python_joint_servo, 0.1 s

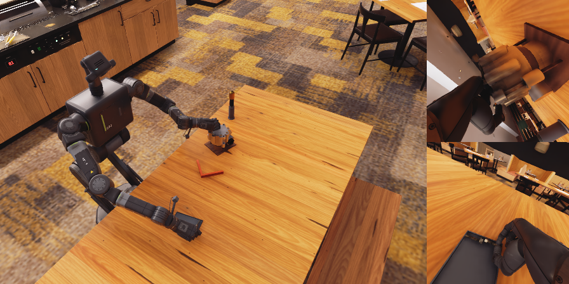R joints 65 20 -66 37 81 -33 1, 707 -177 5, 6 32 -95, 99 12 10, 0, tips 17 37 106, 19 53 108, 7 45 63, -10 43 56, -22 42 51. L joints 7 42 -17 120 -33 -80 -11, 448 457 152, 15 96 -22, -99 16 3, 0, tips 18 -35 106, 19 -53 108, 6 -45 63, -10 -43 56, -22 -42 51. Torso joints 277. Base. Camera 1263 -829 1383, -41 62 -67, 84 54 -2
right.servo_j([1.129, 0.352, -1.149, 0.639, 1.412, -0.568, 0.025])
right.gripper.move(0.000)
right.move_thumb(0.017, 0.037, 0.106)
right.move_index(0.019, 0.053, 0.108)
right.move_middle(0.007, 0.045, 0.063)
right.move_ring(-0.010, 0.043, 0.056)
right.move_little(-0.022, 0.042, 0.051)
left.servo_j([0.114, 0.732, -0.295, 2.101, -0.573, -1.395, -0.200])
left.gripper.move(0.000)
left.move_thumb(0.018, -0.035, 0.106)
left.move_index(0.019, -0.053, 0.108)
left.move_middle(0.006, -0.045, 0.063)
left.move_ring(-0.010, -0.043, 0.056)
left.move_little(-0.022, -0.042, 0.051)
torso.move(0.277)
base.move(0.000, 0.000, 0.000)

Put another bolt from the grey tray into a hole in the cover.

right.servo_j([1.165, 0.394, -1.223, 0.712, 1.420, -0.572, 0.108])
right.move_thumb(0.018, 0.042, 0.104)
right.move_index(0.019, 0.049, 0.106)
right.move_ring(-0.011, 0.043, 0.055)
right.move_little(-0.021, 0.042, 0.051)
left.servo_j([0.119, 0.728, -0.299, 2.114, -0.574, -1.409, -0.211])
left.gripper.move(0.004)
left.move_thumb(0.018, -0.031, 0.107)
left.move_index(0.018, -0.059, 0.108)
left.move_middle(0.006, -0.044, 0.064)
left.move_ring(-0.011, -0.042, 0.057)
